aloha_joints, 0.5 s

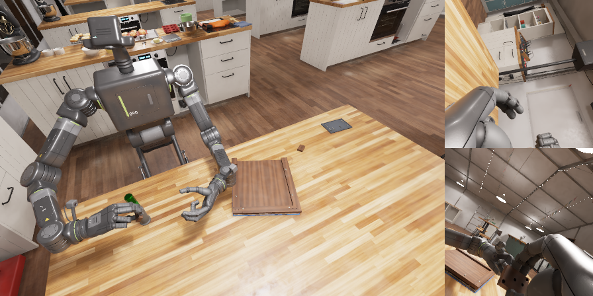R joints 58 41 -53 67 -33 67 100, 540 -134 218, 0 76 -65, 16 64 75, 24, tips 15 28 124, 23 67 125, 6 67 125, -10 43 56, -22 42 51. L joints 32 10 -14 73 108 -51 32, 578 26 226, -13 -91 38, -94 24 26, 64, tips 15 -7 124, 24 -86 126, 6 -86 125, -10 -41 66, -22 -39 60. Torso joints 284. Base. Camera 1009 15 850, -67 26 -69, 42 90 -7
[0.567, 0.166, -0.238, 1.271, 1.890, -0.898, 0.561, 0.66, 0.015, -0.007, 0.124, 0.024, -0.086, 0.126, 0.006, -0.086, 0.125, -0.010, -0.041, 0.066, -0.022, -0.039, 0.060, 1.017, 0.712, -0.920, 1.176, -0.574, 1.167, 1.745, 0.25, 0.015, 0.028, 0.124, 0.023, 0.067, 0.125, 0.006, 0.067, 0.125, -0.010, 0.043, 0.056, -0.022, 0.042, 0.051, 0.284, 0.000, 0.000, 0.000]

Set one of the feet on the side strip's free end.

[0.559, 0.156, -0.224, 1.267, 1.901, -0.894, 0.548, 0.66, 0.015, -0.007, 0.124, 0.024, -0.086, 0.126, 0.006, -0.086, 0.125, -0.010, -0.041, 0.066, -0.021, -0.038, 0.060, 0.916, 0.588, -0.825, 1.282, -0.457, 0.841, 1.767, 0.10, 0.017, 0.042, 0.120, 0.023, 0.061, 0.123, 0.006, 0.061, 0.122, -0.010, 0.043, 0.056, -0.022, 0.042, 0.051, 0.284, 0.000, 0.000, 0.000]
